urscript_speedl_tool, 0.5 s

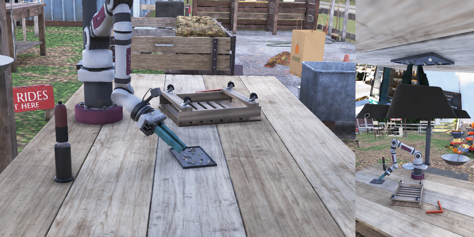R 16 447 1235, 72 50 -48, 56 0 83, 10. Camera 475, 1 28 96, 100 -2 0

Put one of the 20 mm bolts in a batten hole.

speedl(in_tool([0.005, -0.002, 0.027, -0.01, 0.00, 0.00]), a=5)
rq_move(222)
